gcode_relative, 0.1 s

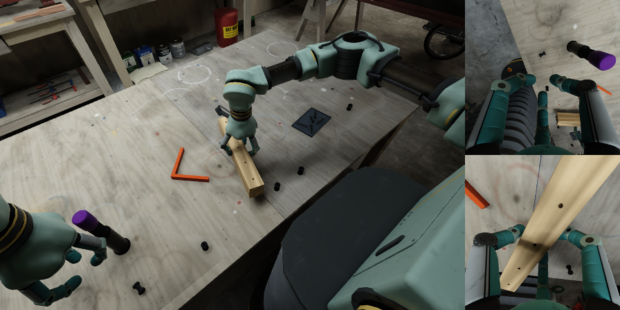R 527 -50 87, 0 0 -100, -32 -95 0, 50, tips 0 -40 147, 24 16 146, -25 16 146. L 388 409 258, 0 0 -100, 96 28 -1, 27, tips 0 22 146, 19 -10 146, -19 -10 146. Base. Camera 151 245 661, 51 -35 -78, -61 -79 -5

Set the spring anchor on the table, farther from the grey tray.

T1 G91 G1 X-9.3 Y11.5 Z-0.2 A0.3 B0.0 C3.3 S34.4
T2 G91 G1 X0.0 Y0.0 Z0.0 A0.0 B0.0 C0.0 S27.7
